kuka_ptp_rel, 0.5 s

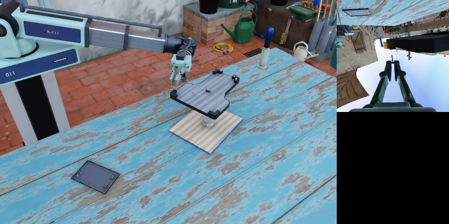R joints -58 80 135 135 -82 -105 -74, 578 443 245, 66 -75 -9, 75 65 7, 6. Torso joints 665. Base. Camera 1346 -88 878, -64 42 -65, 55 84 0

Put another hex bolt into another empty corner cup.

PTP_REL {A1 -0.03, A2 -0.60, A3 1.5, A4 1.5, A5 -0.07, A6 -0.07, A7 0.74}
GRIP(0.0)
